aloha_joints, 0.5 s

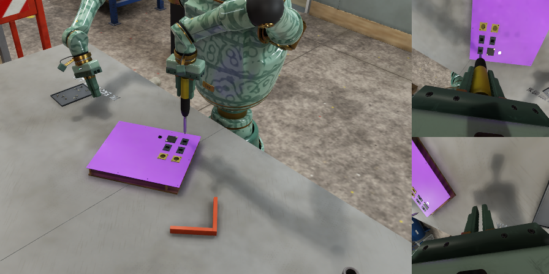R joints 88 69 -105 101 -88 63 -5, 446 -303 79, 0 46 -89, 16 -88 -45, 9. L joints 135 21 -123 128 129 -67 133, 350 84 227, -1 0 -100, 41 -91 0, 30. Torso joints 297. Base. Camera 1139 922 972, -57 -53 -63, -71 71 4
[2.365, 0.375, -2.139, 2.230, 2.246, -1.178, 2.323, 0.27, 1.540, 1.200, -1.826, 1.759, -1.544, 1.097, -0.094, 0.08, 0.297, 0.000, 0.000, 0.000]

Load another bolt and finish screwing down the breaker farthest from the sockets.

[2.334, 0.358, -2.159, 2.233, 2.190, -1.149, 2.344, 0.18, 1.628, 1.322, -1.894, 1.762, -1.920, 1.315, 0.419, 0.09, 0.297, 0.000, 0.000, 0.000]
